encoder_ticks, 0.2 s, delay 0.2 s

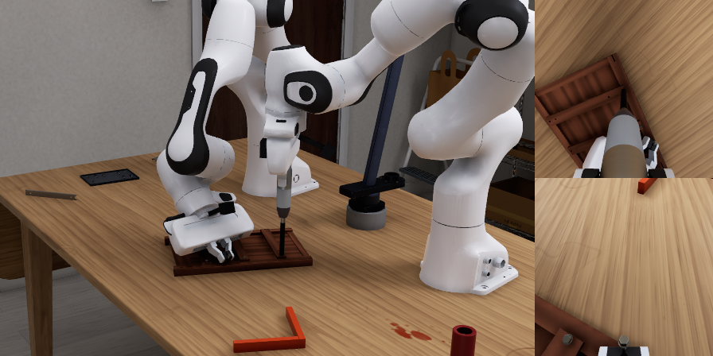R joints 44 34 -5 123 106 44 29, 455 57 36, -7 78 -63, 100 9 0, 2. L joints -80 34 119 157 -40 49 27, 333 104 209, 0 0 -100, 71 71 0, 32. Camera 1359 1529 774, -54 -78 -31, -83 56 2
2554,2440,1991,3449,3251,2545,2383,2,1137,2431,3400,3829,1591,2606,2359,32

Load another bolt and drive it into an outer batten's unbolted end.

2554,2440,1991,3449,3252,2546,2382,0,1137,2433,3402,3829,1591,2608,2359,0
